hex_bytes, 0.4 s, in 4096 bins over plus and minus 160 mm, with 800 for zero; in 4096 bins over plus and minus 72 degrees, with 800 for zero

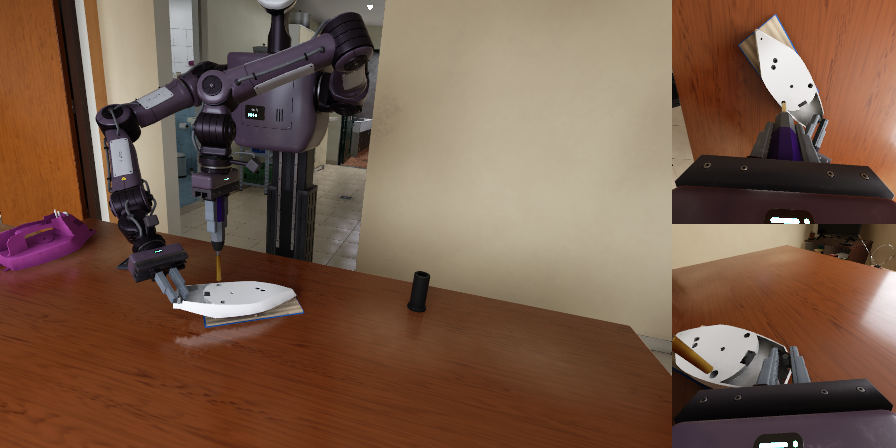R -302 430 711, 66 47 -58, -66 1 -75, 16. L -242 294 794, 0 100 0, -28 0 -96, 29. Base. Camera 493, 3 32 95, 100 -8 0

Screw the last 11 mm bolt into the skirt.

8387FB7E3800800800DB1800800800800800800FF9800800800
